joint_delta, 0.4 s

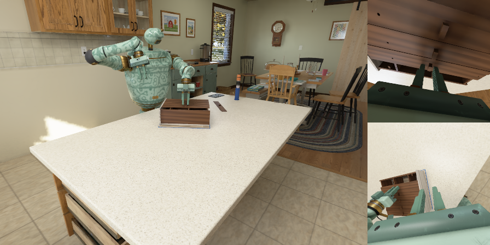R joints 122 59 -86 117 -127 113 61, 512 -266 1055, 37 0 -93, -60 -77 -24, 20. L joints 92 -8 -67 41 87 -86 -150, 692 -68 895, 32 -27 -91, 64 77 0, 21. Torso joints 230. Base. Camera 1722 -825 1240, -76 55 -35, 59 81 0

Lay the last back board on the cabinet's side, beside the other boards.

R500501500500500500500500 L534498520504527451522500 B500500500
